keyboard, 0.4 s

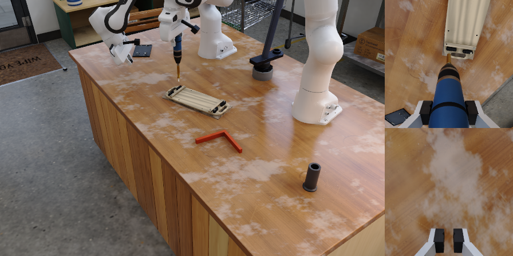R -323 835 1651, 50 86 -6, -9 -2 -100, 10. L -79 667 1506, 1 100 -1, -46 -1 -89, 37. Camera 917, -1 60 80, 100 2 0

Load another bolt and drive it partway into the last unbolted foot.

R> a9 f5 w56 k2 q29 j11 L> d4 f14 x37
